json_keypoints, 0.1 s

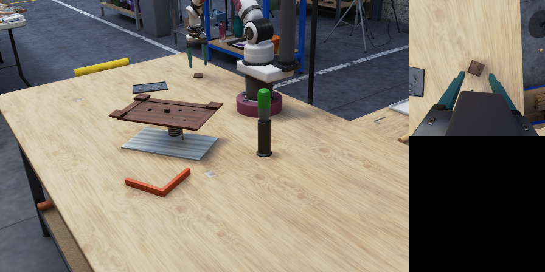R -16 -456 64, -7 -11 -99, -96 28 4, 58. Camera 957 1205 667, -45 -77 -45, -84 53 -6
{"arm": {"points": [-7.0, -443.7, 182.5, 22.0, -467.3, 62.0, -53.2, -445.5, 65.1]}}

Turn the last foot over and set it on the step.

{"arm": {"points": [0.1, -436.7, 168.9, 19.6, -475.7, 50.7, -48.9, -442.2, 53.0]}}
